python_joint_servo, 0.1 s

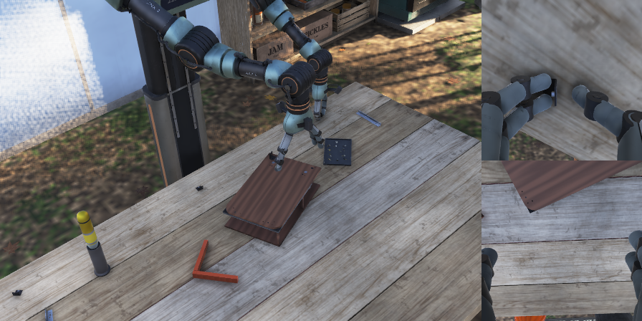R joints 47 -20 45 -13 -94 -76, 619 -45 1068, 0 0 -100, 0 100 0, 126, tips 0 -75 146, 12 74 147, -12 74 147. L joints -22 26 75 30 -55 115, 233 430 778, 0 0 -100, 54 -84 0, 20, tips 0 19 144, 12 -18 146, -12 -17 146. Torso joints 943. Base. Camera 1482 -855 2012, -63 45 -63, 63 77 -8
right.servo_j([0.823, -0.345, 0.794, -0.233, -1.645, -1.330])
right.gripper.move(0.126)
right.move_thumb(0.000, -0.075, 0.146)
right.move_index(0.012, 0.074, 0.147)
right.move_middle(-0.012, 0.074, 0.147)
left.servo_j([-0.379, 0.460, 1.311, 0.524, -0.961, 2.010])
left.gripper.move(0.020)
left.move_thumb(0.000, 0.019, 0.144)
left.move_index(0.012, -0.018, 0.146)
left.move_middle(-0.012, -0.017, 0.146)
torso.move(0.943)
base.move(0.000, 0.000, 0.000)

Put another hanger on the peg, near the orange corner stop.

right.servo_j([0.823, -0.345, 0.795, -0.234, -1.646, -1.330])
left.servo_j([-0.395, 0.478, 1.322, 0.541, -0.957, 2.012])
left.gripper.move(0.019)
left.move_thumb(0.000, 0.018, 0.144)
